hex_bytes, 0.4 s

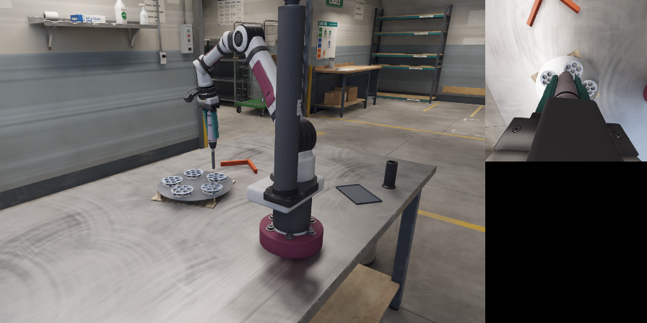R -111 314 1215, 9 99 8, 63 0 -78, 32. Camera 510, 0 33 94, 100 1 0

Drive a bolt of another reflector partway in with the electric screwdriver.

7F17FE811800800800FFF
